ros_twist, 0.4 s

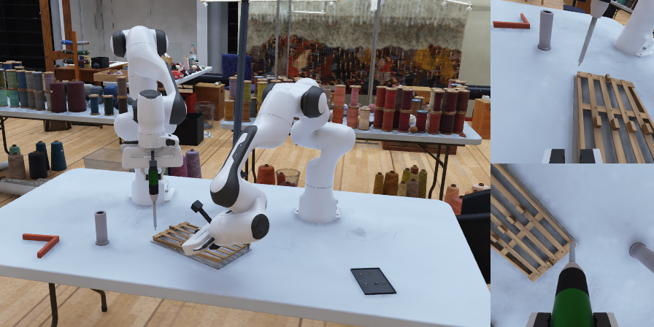R 454 -173 252, 1 0 -100, 39 -92 0, 32. L 572 15 116, -45 -81 -38, -89 39 23, 12. Camera 1976 465 808, -93 -20 -30, -21 98 2

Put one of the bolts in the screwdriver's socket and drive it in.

right_twist: {linear: {x: -0.020, y: -0.003, z: -0.044}, angular: {x: 0.00, y: 0.00, z: 0.00}}
right_gripper: {position: 0.000}
left_twist: {linear: {x: -0.029, y: 0.191, z: -0.009}, angular: {x: 0.62, y: 0.17, z: 0.26}}
left_gripper: {position: 0.012}
